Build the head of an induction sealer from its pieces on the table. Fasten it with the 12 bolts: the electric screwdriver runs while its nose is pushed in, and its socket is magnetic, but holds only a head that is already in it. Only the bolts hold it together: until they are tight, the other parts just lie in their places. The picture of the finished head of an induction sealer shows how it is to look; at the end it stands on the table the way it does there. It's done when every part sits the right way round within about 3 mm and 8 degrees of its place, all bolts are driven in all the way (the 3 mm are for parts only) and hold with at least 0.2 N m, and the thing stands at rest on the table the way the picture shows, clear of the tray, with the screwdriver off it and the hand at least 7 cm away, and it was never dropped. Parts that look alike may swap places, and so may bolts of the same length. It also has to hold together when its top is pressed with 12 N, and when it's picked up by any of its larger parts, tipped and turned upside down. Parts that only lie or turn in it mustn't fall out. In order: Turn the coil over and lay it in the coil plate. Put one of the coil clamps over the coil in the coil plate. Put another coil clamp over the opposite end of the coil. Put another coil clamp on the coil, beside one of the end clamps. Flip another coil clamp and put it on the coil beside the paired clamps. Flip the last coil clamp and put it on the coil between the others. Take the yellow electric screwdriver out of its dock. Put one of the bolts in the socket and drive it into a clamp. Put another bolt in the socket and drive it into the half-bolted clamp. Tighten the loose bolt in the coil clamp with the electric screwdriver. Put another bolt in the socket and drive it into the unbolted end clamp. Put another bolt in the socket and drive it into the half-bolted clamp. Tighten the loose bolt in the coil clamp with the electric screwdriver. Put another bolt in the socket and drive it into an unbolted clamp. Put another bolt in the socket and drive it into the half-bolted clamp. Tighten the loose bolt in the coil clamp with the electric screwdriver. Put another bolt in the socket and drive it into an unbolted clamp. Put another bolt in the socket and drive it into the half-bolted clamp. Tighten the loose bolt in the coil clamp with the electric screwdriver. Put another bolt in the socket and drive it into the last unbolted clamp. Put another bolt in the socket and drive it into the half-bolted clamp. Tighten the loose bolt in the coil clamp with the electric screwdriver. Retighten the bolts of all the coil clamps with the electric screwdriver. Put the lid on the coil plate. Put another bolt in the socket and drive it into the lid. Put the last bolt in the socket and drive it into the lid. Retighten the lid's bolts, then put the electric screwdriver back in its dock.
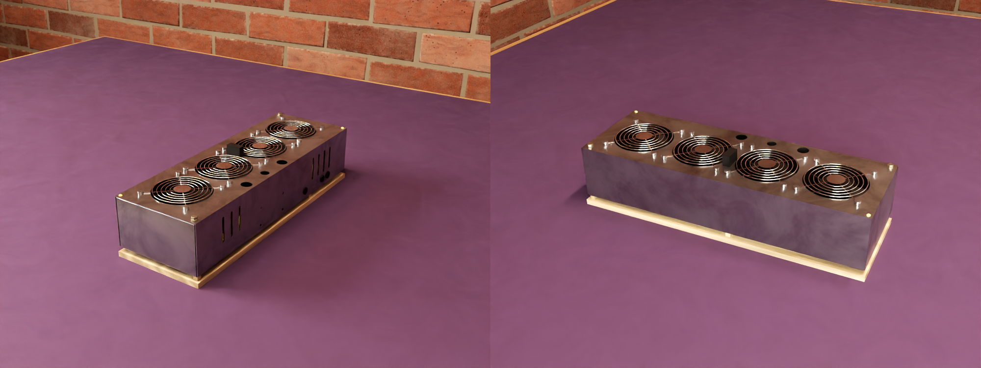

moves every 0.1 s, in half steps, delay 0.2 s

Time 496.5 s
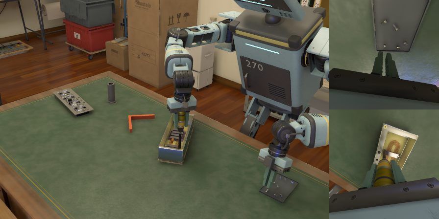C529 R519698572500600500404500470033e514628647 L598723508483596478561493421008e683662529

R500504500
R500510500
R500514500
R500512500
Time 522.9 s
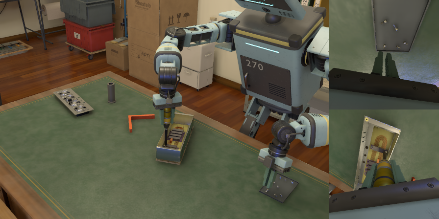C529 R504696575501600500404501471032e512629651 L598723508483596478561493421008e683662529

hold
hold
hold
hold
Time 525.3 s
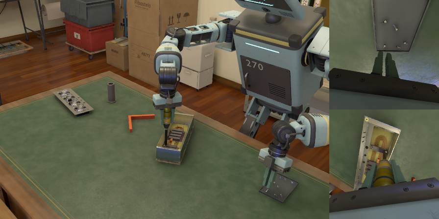C529 R504696575501600500404501471032e512629651 L598723508483596478561493421008e683662529

hold
hold
hold
hold
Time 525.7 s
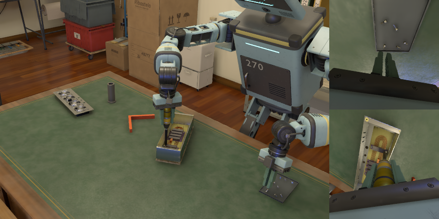C529 R504696575501600500404501471032e512629651 L598723508483596478561493421008e683662529

hold
hold
hold
hold
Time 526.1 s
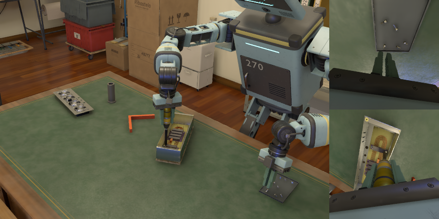C529 R504696575501600500404501471032e512629651 L598723508483596478561493421008e683662529

hold
hold
hold
hold
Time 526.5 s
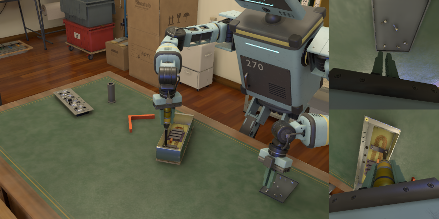C529 R504696575501600500404501471032e512629651 L598723508483596478561493421008e683662529

hold
hold
hold
hold
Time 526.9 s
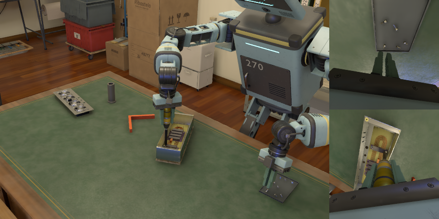C529 R504696575501600500404501471032e512629651 L598723508483596478561493421008e683662529

hold
hold
hold
hold
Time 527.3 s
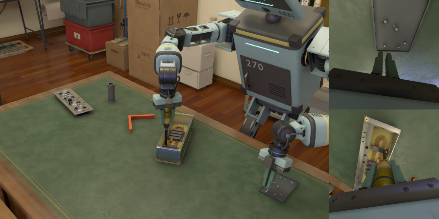C529 R504696575501600500404501471032e512629651 L598723508483596478561493421008e683662529

hold
hold
hold
hold
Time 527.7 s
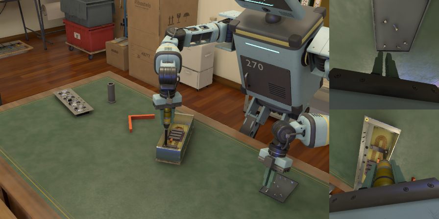C529 R504696575501600500404501471032e512629651 L598723508483596478561493421008e683662529

hold
hold
hold
hold
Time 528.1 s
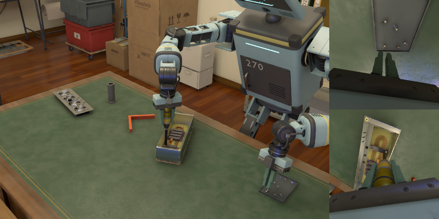C529 R504696575501600500404501471032e512629651 L598723508483596478561493421008e683662529

hold
hold
hold
hold
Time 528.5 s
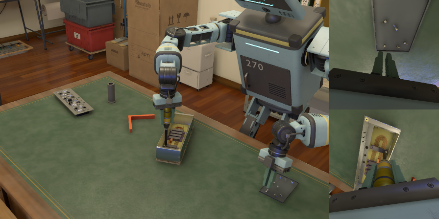C529 R504696575501600500404501471032e512629651 L598723508483596478561493421008e683662529

hold
hold
hold
hold
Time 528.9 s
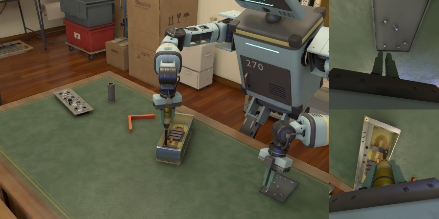C529 R504696575501600500404501471032e512629651 L598723508483596478561493421008e683662529

hold
hold
hold
hold
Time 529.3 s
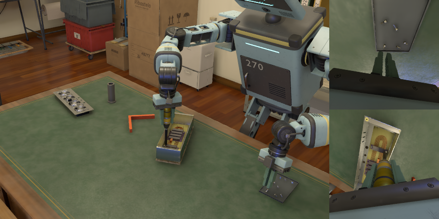C529 R504696575501600500404501471032e512629651 L598723508483596478561493421008e683662529

hold
R498498502
R498482500
R500472500
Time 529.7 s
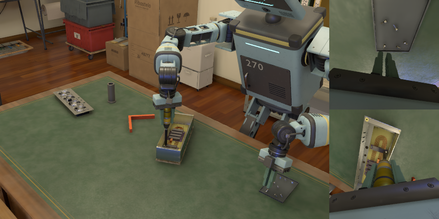C529 R504696575501600500404501471032e512629651 L598723508483596478561493421008e683662529

R502464500
R502472502
Re500486500
R500498500
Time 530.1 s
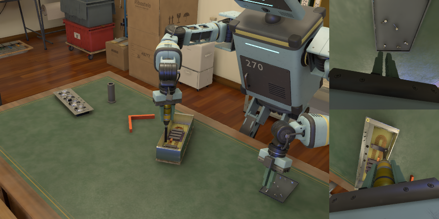C529 R504691575500600500404500471032e511626651 L598723508483596478561493421008e683662529

hold
hold
hold
hold
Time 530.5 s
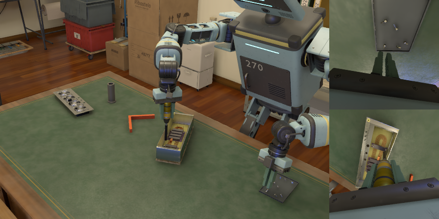C529 R504689575500600500404500471032e511625651 L598723508483596478561493421008e683662529

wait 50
R498500500
R492508499496500500500
R490512497494500498500
R492508499
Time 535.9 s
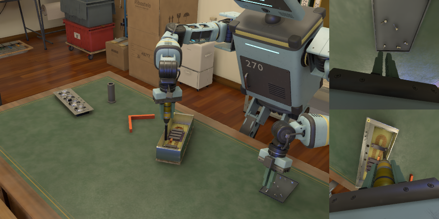C529 R504689575500600500404500471032e511625651 L598723508483596478561493421008e683662529

hold
hold
hold
hold
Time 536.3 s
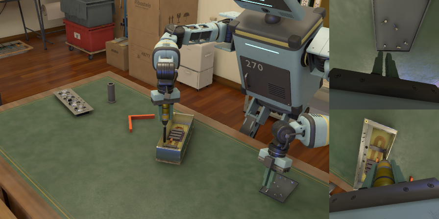C529 R503691575501600498404501470032e511626652 L598723508483596478561493421008e683662529

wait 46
R498502502
R496506502
R496512502
R498514502
R500514500
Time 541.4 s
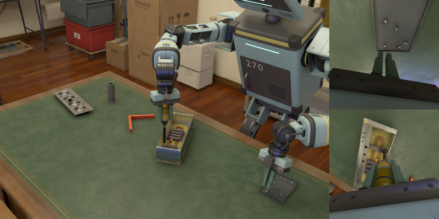C529 R502692575501600498404501471032e511627652 L598723508483596478561493421008e683662529

R500512500
R500510500
R502506500
hold
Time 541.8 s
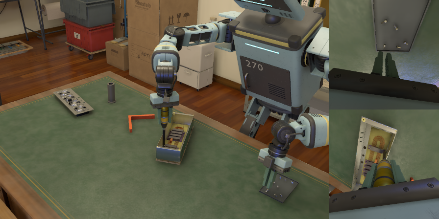C529 R502696575501600498404501471032e511628652 L598723508483596478561493421008e683662529

R504504502
R504504500
R504504498
R502504496
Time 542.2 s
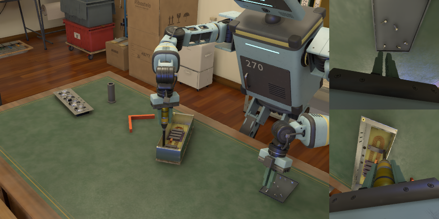C529 R502696575501600498404500471032e511629652 L598723508483596478561493421008e683662529

R498504496
R498508498
R500512500
R500514502
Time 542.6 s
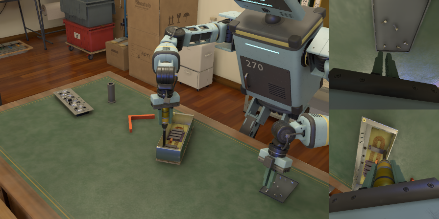C529 R502696575501600498404501471032e511629651 L598723508483596478561493421008e683662529

R500514502
R500514500
hold
hold
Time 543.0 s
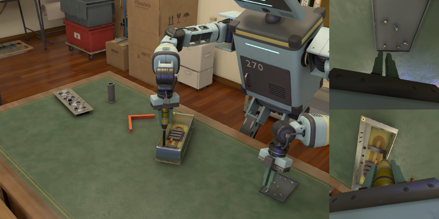C529 R502697576501600498404501471032e511629652 L598723508483596478561493421008e683662529

R500514498
hold
hold
R500514500
